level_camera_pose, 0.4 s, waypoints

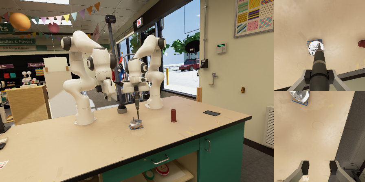R -184 177 789, 3 100 2, 51 0 -86, 42. L -19 236 1046, 1 100 0, 100 -1 6, 32. Camera 1227, -1 18 98, 100 7 0
R454544447503600502551500414042 L495559511501600500600499506032

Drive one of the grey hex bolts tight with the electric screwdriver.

R454544447502600502549501413042 L495560512501600500600499506021
